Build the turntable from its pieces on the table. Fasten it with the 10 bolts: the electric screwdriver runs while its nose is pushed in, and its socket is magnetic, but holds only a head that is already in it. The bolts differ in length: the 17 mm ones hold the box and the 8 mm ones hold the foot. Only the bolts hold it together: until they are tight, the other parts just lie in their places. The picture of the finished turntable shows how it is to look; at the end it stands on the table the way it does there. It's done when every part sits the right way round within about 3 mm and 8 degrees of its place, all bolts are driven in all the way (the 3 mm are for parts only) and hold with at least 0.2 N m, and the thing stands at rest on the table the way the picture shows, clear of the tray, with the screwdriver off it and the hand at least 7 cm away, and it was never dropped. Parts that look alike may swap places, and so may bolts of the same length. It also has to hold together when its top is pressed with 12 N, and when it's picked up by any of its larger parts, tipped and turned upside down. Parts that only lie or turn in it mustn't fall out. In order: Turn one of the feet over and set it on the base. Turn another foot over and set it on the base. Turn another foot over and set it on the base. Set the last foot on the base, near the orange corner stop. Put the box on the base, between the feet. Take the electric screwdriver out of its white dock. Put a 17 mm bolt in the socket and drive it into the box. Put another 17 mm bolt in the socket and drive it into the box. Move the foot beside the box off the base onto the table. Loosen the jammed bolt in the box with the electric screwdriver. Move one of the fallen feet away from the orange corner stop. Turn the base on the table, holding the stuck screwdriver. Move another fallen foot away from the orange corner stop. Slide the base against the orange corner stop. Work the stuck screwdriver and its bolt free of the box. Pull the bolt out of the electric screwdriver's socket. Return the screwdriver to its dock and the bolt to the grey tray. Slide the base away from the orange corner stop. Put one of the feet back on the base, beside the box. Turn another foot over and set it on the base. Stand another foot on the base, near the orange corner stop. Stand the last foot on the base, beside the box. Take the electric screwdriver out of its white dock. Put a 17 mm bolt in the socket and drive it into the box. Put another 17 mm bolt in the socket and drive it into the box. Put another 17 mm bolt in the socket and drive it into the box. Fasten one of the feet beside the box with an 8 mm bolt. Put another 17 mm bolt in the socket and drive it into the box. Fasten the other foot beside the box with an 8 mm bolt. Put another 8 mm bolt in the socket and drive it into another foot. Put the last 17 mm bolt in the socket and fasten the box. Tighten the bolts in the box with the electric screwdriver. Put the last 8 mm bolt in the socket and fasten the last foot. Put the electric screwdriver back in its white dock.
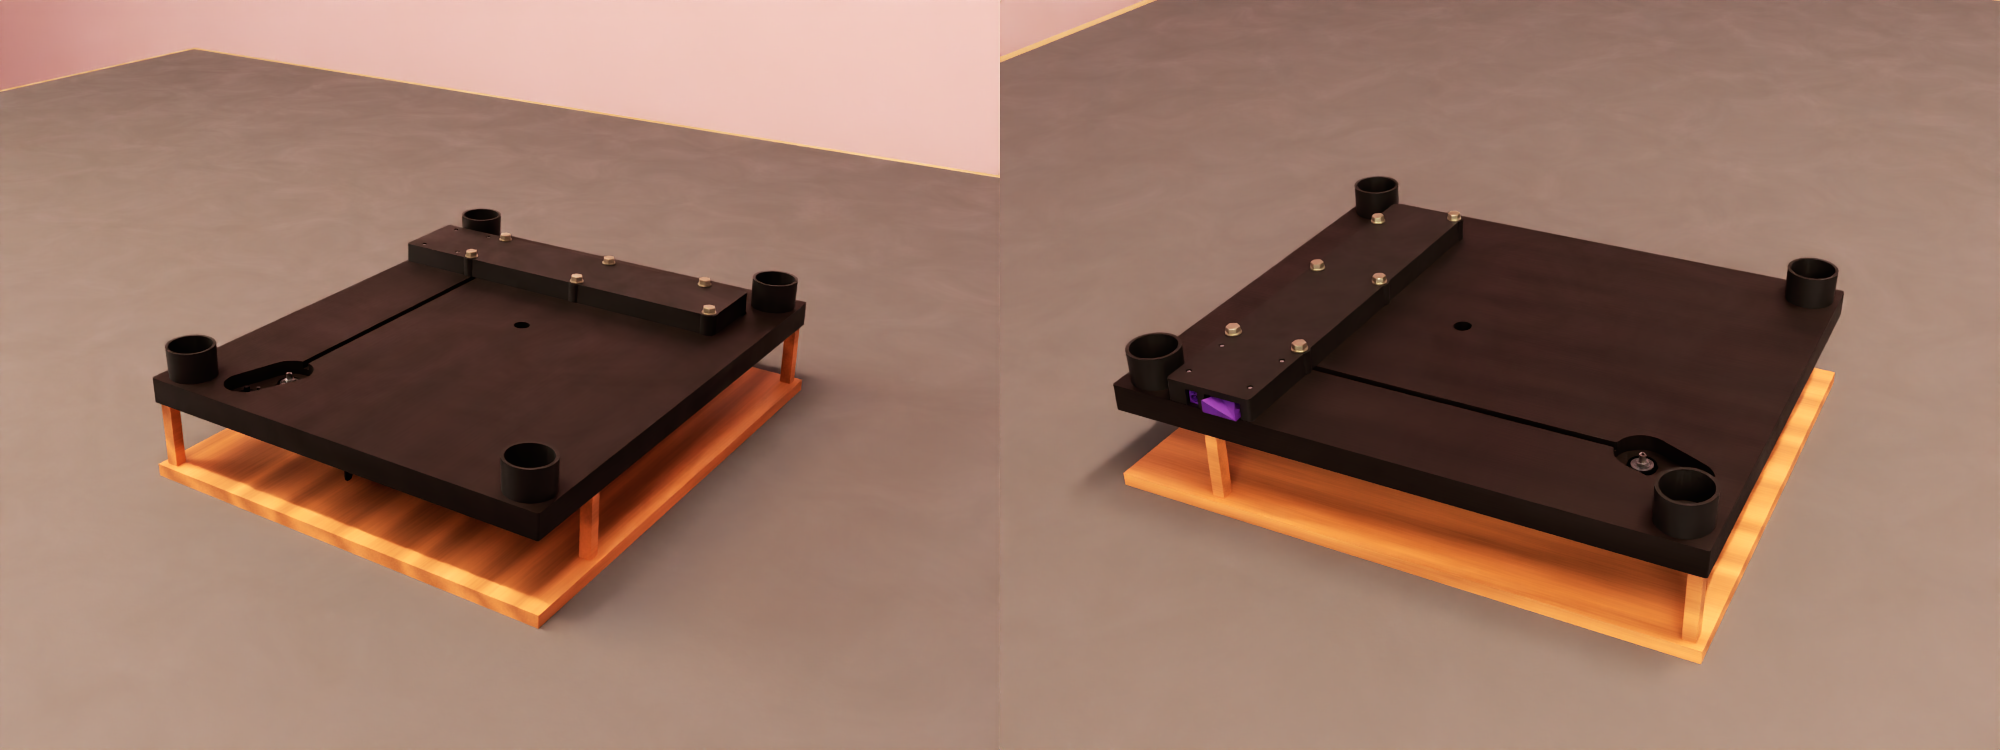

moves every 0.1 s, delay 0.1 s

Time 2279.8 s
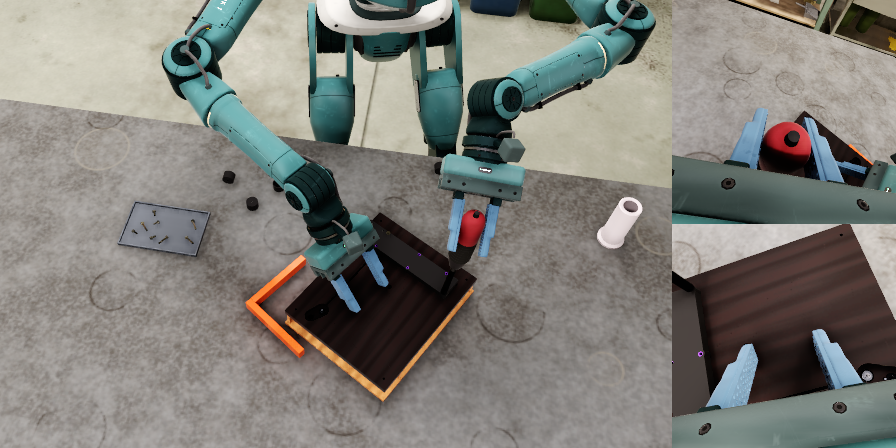C557 R516753378542578454428498430056e442704456 L549708369481554418402493519034e615689462

hold
hold
hold
hold
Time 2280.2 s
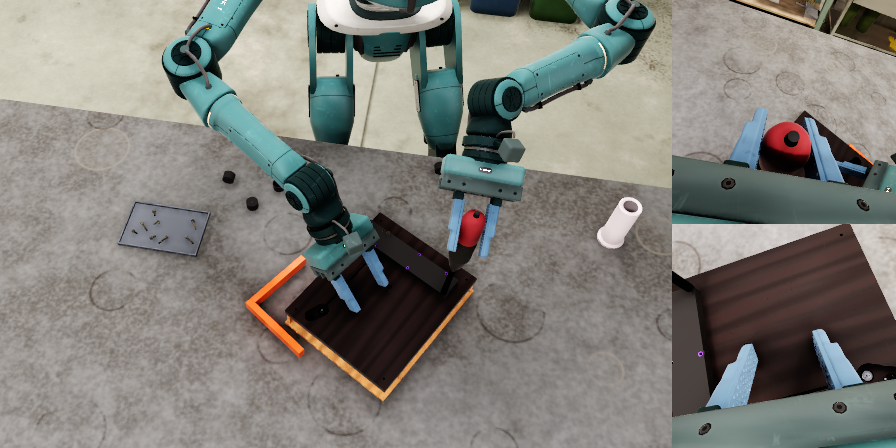C557 R516753378542578454428498430056e442704456 L549708369481554418402493519033e615689462

hold
hold
hold
hold
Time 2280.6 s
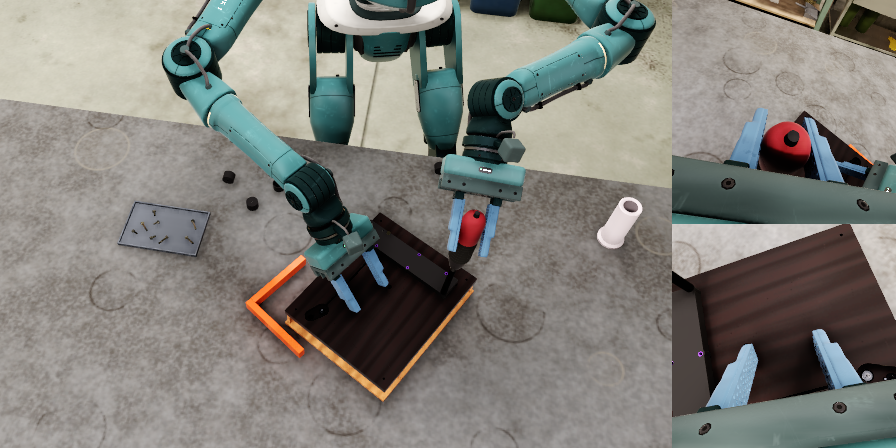C557 R516753378542578454428498430056e442704456 L549708369481554418402493519033e615689462

hold
L500502501
L499502503500500498500
L499502505499500498500
